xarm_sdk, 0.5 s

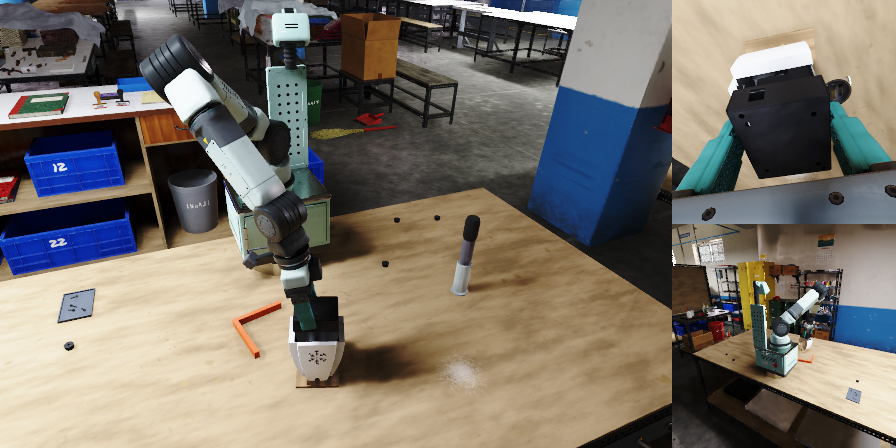R 444 -60 177, 8 19 -98, -93 36 -1, 75. Camera 1102 -278 797, -79 33 -52, 38 93 1
arm.set_servo_cartesian([443.9, -60.0, 177.1, -179.4, 11.9, -111.0])
arm.set_gripper_position(675)

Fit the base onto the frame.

arm.set_servo_cartesian([444.9, -60.0, 168.7, -179.3, 11.8, -111.0])
arm.set_gripper_position(585)
